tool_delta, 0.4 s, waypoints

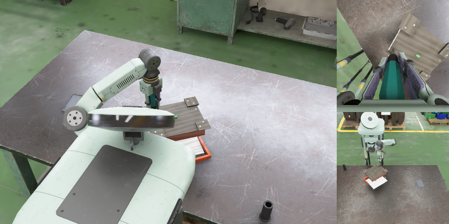R -84 1129 1227, 0 100 -1, 70 1 71, 27. Base. Camera 1448, -1 69 73, 100 1 0

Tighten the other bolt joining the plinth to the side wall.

R499499502501500510473 B500500500
